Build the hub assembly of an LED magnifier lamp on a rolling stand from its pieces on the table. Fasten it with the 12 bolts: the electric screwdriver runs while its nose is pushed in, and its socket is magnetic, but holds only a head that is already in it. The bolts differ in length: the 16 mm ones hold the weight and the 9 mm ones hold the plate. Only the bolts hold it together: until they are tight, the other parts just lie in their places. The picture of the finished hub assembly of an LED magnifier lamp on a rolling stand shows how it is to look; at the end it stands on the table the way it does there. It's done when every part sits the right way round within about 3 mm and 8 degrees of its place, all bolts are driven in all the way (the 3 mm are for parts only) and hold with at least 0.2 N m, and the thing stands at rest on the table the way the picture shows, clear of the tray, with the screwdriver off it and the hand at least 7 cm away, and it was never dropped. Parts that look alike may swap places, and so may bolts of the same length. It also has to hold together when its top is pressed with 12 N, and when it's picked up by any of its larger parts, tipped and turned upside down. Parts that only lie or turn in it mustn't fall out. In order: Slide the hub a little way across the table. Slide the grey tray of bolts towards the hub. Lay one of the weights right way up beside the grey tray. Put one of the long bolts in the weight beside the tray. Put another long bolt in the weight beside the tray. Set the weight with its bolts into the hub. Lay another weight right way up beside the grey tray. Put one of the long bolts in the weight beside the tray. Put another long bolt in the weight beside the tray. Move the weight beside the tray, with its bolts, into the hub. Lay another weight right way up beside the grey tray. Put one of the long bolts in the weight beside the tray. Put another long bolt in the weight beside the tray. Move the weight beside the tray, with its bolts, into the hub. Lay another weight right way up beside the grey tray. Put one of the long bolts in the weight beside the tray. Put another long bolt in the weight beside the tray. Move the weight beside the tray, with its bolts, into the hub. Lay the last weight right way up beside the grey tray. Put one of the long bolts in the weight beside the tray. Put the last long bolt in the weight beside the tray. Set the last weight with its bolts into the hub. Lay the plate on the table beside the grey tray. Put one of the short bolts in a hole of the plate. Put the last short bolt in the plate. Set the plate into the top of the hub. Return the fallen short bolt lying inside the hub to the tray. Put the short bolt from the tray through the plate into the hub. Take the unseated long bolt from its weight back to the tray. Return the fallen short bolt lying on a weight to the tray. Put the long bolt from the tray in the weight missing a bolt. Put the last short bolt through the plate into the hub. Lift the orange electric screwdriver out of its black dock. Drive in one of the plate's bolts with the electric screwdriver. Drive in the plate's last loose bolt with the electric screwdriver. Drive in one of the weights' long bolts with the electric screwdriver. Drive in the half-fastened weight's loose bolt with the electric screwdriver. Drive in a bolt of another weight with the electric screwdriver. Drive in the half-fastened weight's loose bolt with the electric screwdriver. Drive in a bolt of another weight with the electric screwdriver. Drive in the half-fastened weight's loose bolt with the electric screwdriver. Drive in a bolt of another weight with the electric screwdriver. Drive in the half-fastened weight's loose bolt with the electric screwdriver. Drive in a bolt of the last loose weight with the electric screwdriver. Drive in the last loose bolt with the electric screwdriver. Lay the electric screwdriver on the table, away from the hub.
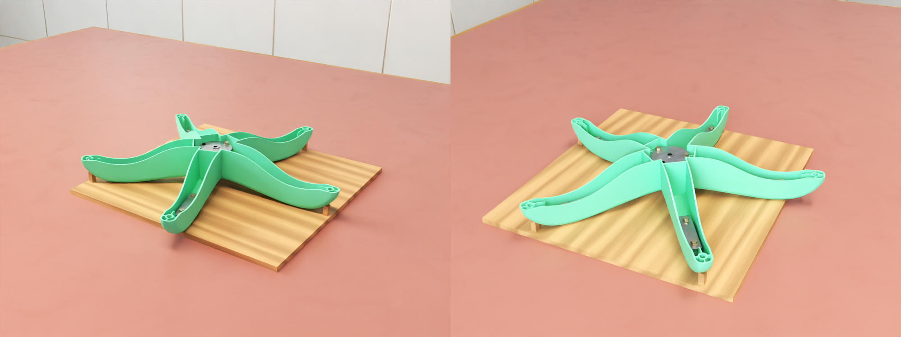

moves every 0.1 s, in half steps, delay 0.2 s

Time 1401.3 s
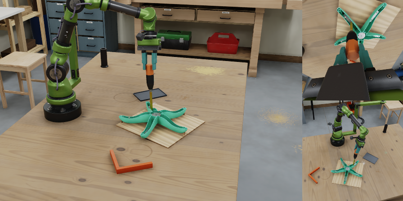C526 R497651632499597474596494474031e422579636

R510504456524500507500
hold
R498500503496500499500
R494498520488500497500
